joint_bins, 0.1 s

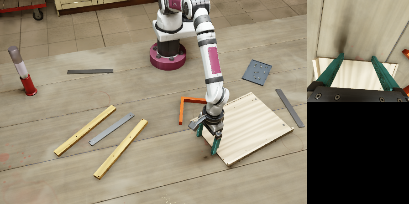R joints 1 58 74 -15 55 -119, 500 -8 772, 1 -1 -100, -97 -25 -1, 76. Camera 1045 -352 1668, -65 18 -74, 26 97 0

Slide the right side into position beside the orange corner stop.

127 127 129 128 127 130 243
